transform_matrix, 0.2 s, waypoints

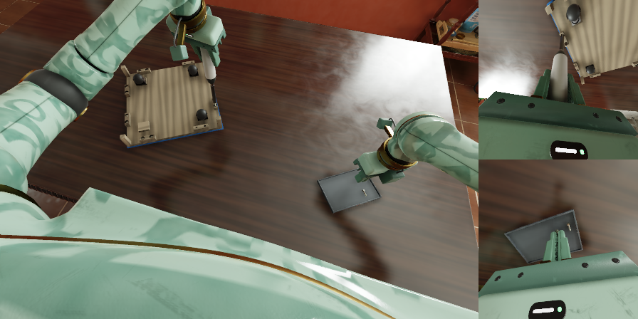R 429 -244 791, -1 0 -100, 46 -89 -1, 3. L 562 227 956, 31 -6 -95, 17 98 0, 30. Base. Camera 138 18 1321, 42 13 -90, 29 -96 0
right matrix: 0.887 0.463 -0.005 0.429 0.463 -0.887 0.003 -0.244 -0.003 -0.005 -1.000 0.791; gripper: 0.003
left matrix: -0.935 0.174 0.309 0.562 0.164 0.985 -0.057 0.227 -0.314 -0.002 -0.950 0.956; gripper: 0.030
base: 0.000 0.000 0.000

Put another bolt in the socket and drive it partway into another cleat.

right matrix: 0.887 0.462 -0.003 0.429 0.462 -0.887 0.003 -0.244 -0.001 -0.004 -1.000 0.792; gripper: 0.005
left matrix: -0.935 0.174 0.308 0.562 0.165 0.985 -0.057 0.227 -0.313 -0.002 -0.950 0.954; gripper: 0.000
